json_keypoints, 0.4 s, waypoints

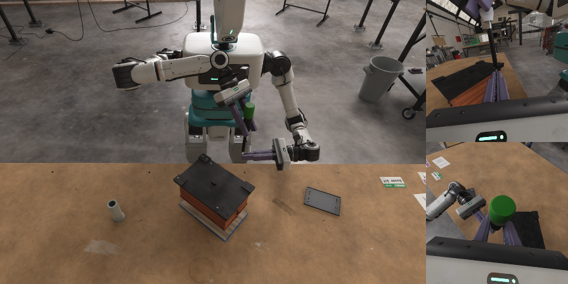R 415 84 1123, 49 43 -76, 66 -75 0, 30. L 405 84 971, 0 -99 -10, -100 0 0, 2. Base. Camera 1087 -64 1767, -69 2 -72, 1 100 2
{"right": {"points": [356.6, 32.0, 1213.3, 399.0, 102.5, 1122.6, 431.8, 65.4, 1122.5]}, "left": {"points": [405.2, 203.8, 983.0, 394.2, 84.5, 970.5, 415.8, 84.5, 970.6]}, "base": [0.0, 0.0, 0.000]}

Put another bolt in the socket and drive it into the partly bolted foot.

{"right": {"points": [357.1, 31.6, 1206.3, 409.1, 91.2, 1115.5, 422.6, 75.9, 1115.5]}, "left": {"points": [405.1, 203.8, 983.5, 394.9, 84.5, 971.0, 414.9, 84.5, 971.1]}, "base": [0.0, -0.1, 0.000]}
